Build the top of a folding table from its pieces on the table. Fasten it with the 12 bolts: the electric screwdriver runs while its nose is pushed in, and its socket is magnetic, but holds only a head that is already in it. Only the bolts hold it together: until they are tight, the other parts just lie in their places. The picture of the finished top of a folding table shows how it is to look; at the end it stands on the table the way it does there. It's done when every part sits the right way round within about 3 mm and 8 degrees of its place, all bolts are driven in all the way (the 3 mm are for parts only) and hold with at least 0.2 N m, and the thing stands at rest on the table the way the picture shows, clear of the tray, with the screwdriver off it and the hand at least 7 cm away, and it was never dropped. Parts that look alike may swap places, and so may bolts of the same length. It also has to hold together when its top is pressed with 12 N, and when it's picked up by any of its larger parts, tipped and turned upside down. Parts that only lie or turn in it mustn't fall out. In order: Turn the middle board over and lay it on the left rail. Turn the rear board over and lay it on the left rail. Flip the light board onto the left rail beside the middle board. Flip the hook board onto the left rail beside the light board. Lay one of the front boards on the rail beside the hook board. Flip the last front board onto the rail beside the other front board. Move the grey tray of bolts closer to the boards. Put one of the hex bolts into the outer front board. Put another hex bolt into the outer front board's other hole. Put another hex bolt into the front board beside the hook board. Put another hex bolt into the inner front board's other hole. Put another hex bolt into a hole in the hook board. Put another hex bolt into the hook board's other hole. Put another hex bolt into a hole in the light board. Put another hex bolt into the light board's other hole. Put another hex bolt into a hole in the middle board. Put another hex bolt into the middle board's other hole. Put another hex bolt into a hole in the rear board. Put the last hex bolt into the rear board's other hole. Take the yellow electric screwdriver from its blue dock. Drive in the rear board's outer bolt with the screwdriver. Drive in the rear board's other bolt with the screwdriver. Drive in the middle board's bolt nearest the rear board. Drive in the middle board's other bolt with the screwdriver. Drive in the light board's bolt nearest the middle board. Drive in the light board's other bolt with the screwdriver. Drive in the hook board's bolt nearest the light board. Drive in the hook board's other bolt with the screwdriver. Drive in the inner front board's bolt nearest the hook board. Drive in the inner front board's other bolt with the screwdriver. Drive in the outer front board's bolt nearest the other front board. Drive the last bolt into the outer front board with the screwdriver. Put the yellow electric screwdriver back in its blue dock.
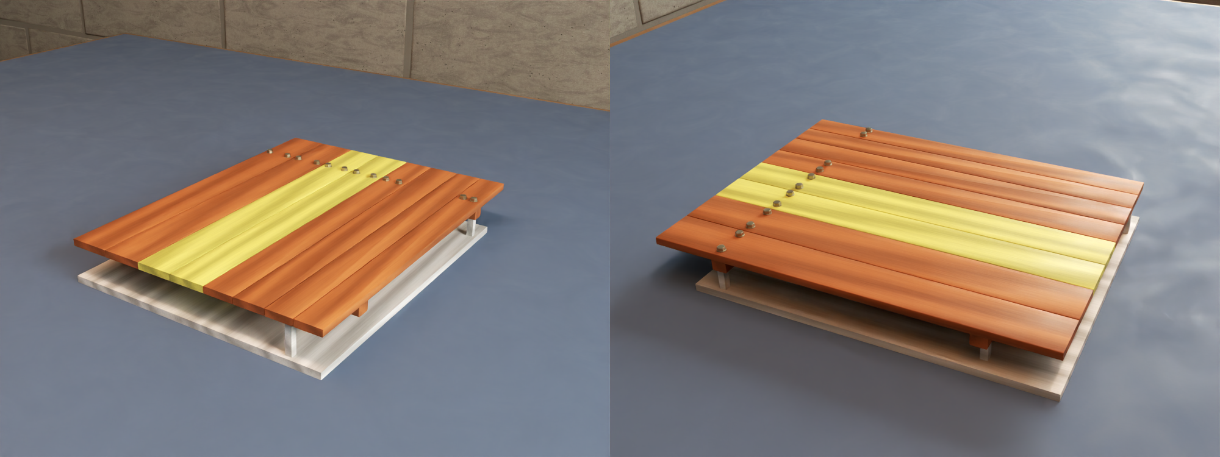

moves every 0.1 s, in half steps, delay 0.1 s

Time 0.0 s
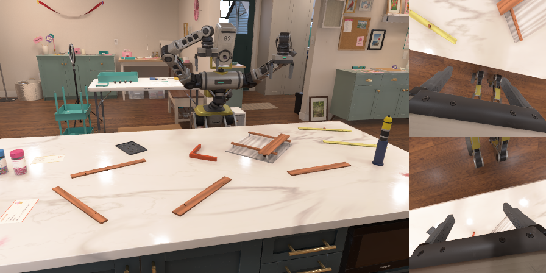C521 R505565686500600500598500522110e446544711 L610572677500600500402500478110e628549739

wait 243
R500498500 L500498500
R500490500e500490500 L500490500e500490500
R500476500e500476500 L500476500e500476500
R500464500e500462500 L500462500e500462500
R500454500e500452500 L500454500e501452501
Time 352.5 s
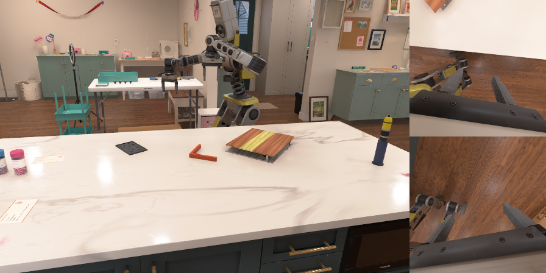C521 R435619789500600500418500557110e457570857 L508577674499600500400499491066e564549638

B569500499
B569500499
B567500499
B564500499
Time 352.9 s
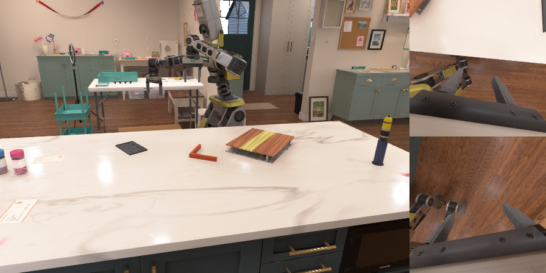C521 R409619776500600500418500557110e431570844 L481577661500600500400500491066e537549625

B559499499
L501500501 B554499499
B547500499
R501498499 B539500499
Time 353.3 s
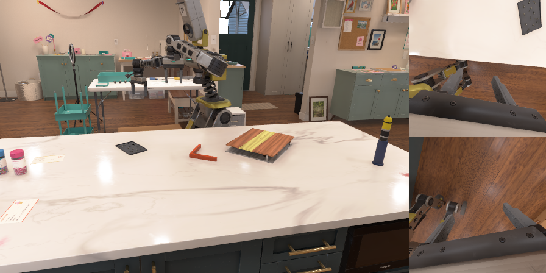C521 R385619765501600500418500557110e408570833 L457577649500600500400500491066e513549613

B531500499
L503498500 B522500500
R500500500 B512500500
B504500501
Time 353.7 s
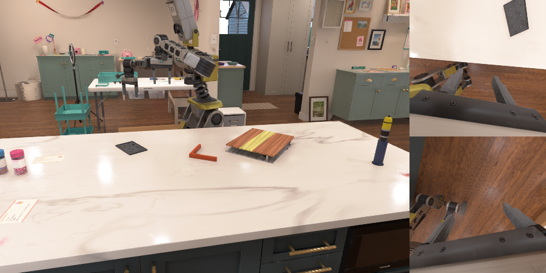C521 R373619758501600500418500558110e395570827 L444577643500600500400500492066e501549607

R502500496499498501500 L507498499500498500500 B501500506
R499500487499496501500 L512500495500496500500 B502500514
R497500479500494500500 L516502491500496500500 B505500522
R496500474500494500500 L522502491500494500500 B507500530
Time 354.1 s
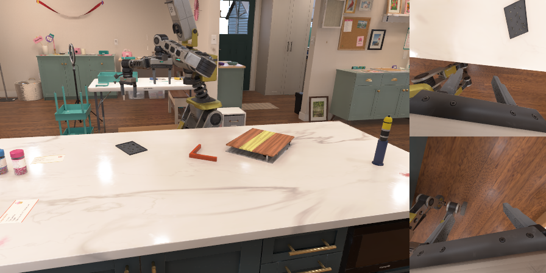C521 R371619753500600500416500554110e389571820 L447577640500600500401500487066e507550607

R497500473500494500500 L523500493500492500500 B509501537
R499500472500494500500 L523500493500492500500 B510501544
R499500472501494501500 L523500493500494500500 B511501551
R500500476501494501500 L520500495500494500500 B513500557
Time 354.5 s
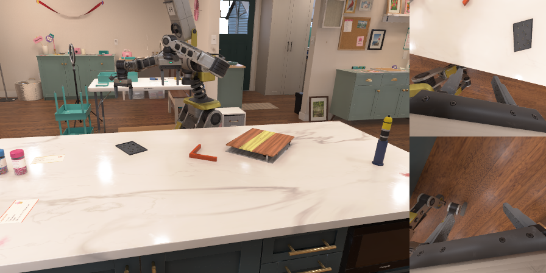C521 R367619734500600500409500541110e377573805 L458577634500600500404500473066e520550608

R500500479500494500500 L520500498500494500500 B514500562
R501500480500494500500 L517500498501494499500 B515501567
R504500480500494500500 L518500500 B515501572
R507500481 L518500500500496500500 B516501576
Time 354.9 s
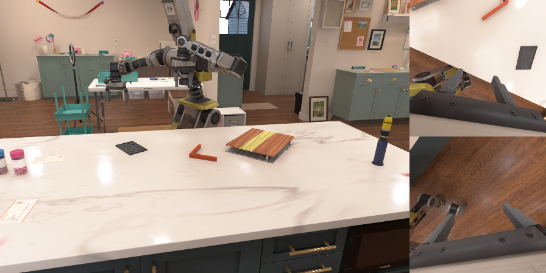C521 R365619700500600500401500516110e357575767 L480577627500600500414500449066e549550619

R505500485500496500500 L514500501500496500500 B517501579
R505500488500496500500 L511500501500496500500 B518502581
R503500489 L508500500 B519502583
R505500493500498500500 L507500502500498500500 B519501584
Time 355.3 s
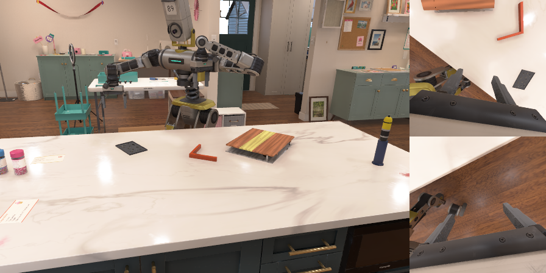C521 R371619669500600500400500493110e349576737 L500577625500600500428500430066e566550631

R502500496 L504500502 B518501584
B518501583
B518502582
R500500503 L499500499 B517502580
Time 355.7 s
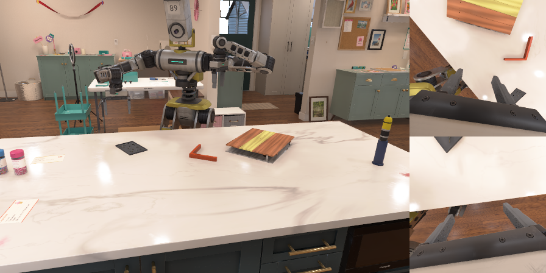C521 R386619637500600500406500467110e347576697 L521577628499600500449500414066e584550652

R497500505 L496500498 B517501577
R494500508500502500500 L495500497500502500500 B516501573
R490500507500504500500 L492500494500504500500 B515501569
R490500507500504500500 L492500491500504500500 B514501564
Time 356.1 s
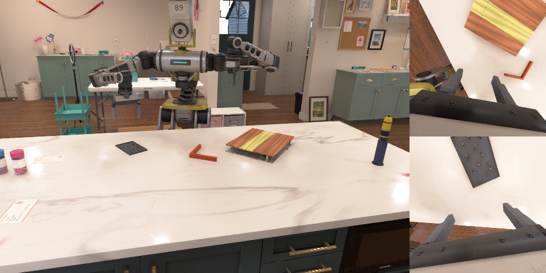C521 R405619613500600500416500446110e353576663 L539577635499600500469500405066e595550671

R488498508499504499500 L491500490500504500500 B513500559
R484500509499504499500 L489500488500504500500 B512500553
R481500509500504500500 L488500487500504500500 B510501547
R481500509500506500500 L489500485500506500500 B509501540
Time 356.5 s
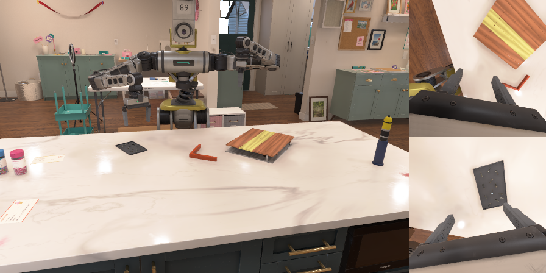C521 R420619599500600500425500434110e361575640 L549577640499600500484500401066e599550685

R480500510500506500500 L489500485500506500500 B507500533
R475500511500506500500 L485500484500506500500 B505500525
R474500510500508500500 L483500481500506500500 B504500518
R474500510500508500500 L486500478500508500500 B502500510
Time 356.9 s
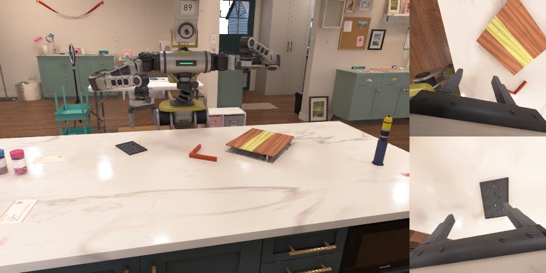C521 R427619593500600500429500430110e365573629 L554577642499600500490500401066e600550690

R474500510500506500500 L486500478499508499500
R475500511500506500500 L485500484499506499500
R483500508 L491498490500504500500
R491500502500502500500 L496500493
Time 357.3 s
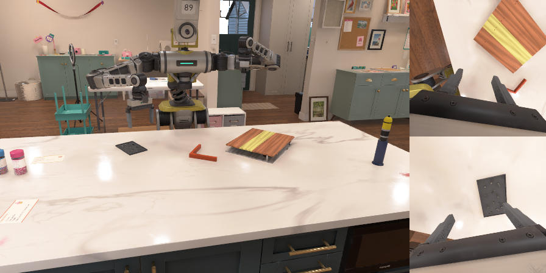C521 R424619594500600500426500433110e362571631 L552577639500600499487499401066e599550686

L499500496
hold
hold
hold
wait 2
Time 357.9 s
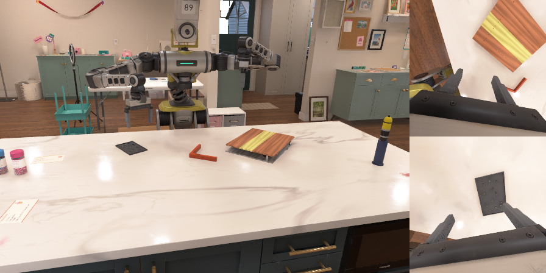C521 R423619595500600500426500433110e361571632 L551577638500600500486500401066e599550684

hold
R494504500
R487508498
R475518496
R462528494500502500500
R454534490
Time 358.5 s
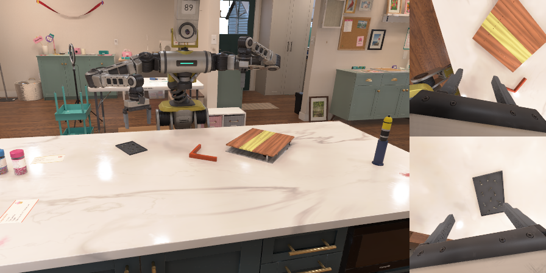C521 R419622594500600500425500433110e358570635 L551577638500600500486500401066e599550684

R451532490500502500500
R459526494
R472518496
R485510498
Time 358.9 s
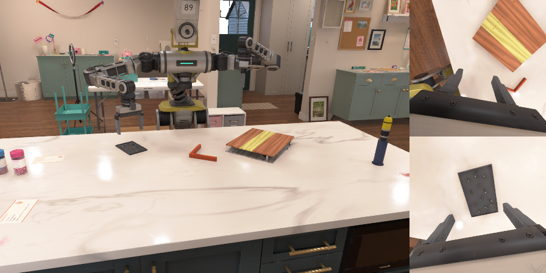C521 R410628592500600500425500434110e355568639 L551577638500600500486500401066e599550684

hold
hold
hold
hold
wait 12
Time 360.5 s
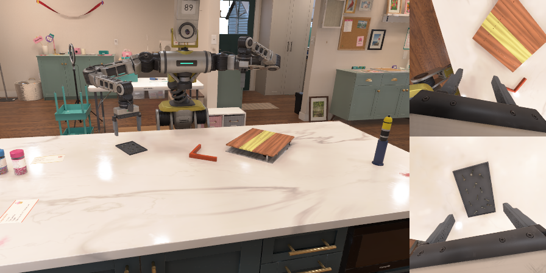C521 R408629592500600500425500434110e355568640 L551577638500600500486500401066e599550684

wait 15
R501504499
R504510496
R509520492
R512532484
R514542480
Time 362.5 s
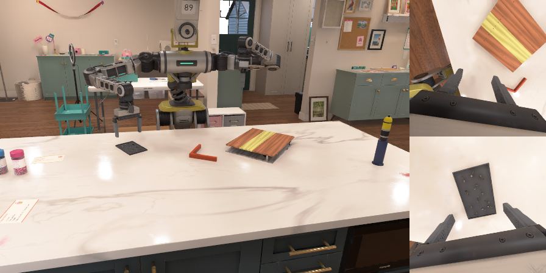C521 R409631591500600500425500434110e356569639 L551577638500600500486500401066e599550684

R514544482
R511540488
R508534490
R503528495
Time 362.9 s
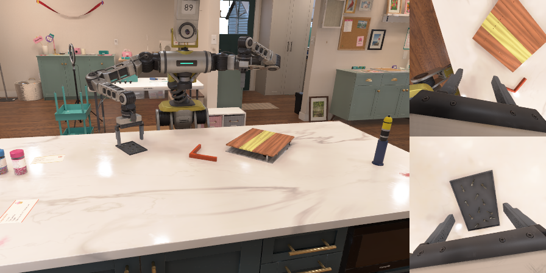C521 R412640588500600500425500434110e360574636 L551577638500600500486500401066e599550684

R501524499
R501518499
R500512500
R500508500
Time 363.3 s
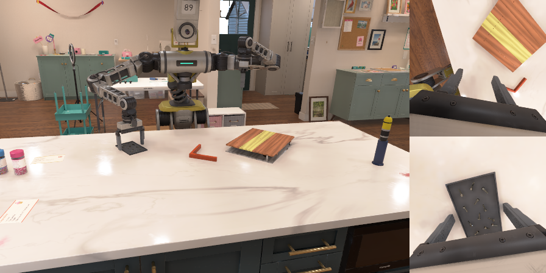C521 R413646587500600500425500434110e361577635 L551577638500600500486500401066e599550684

hold
hold
R500500500500500500491
hold
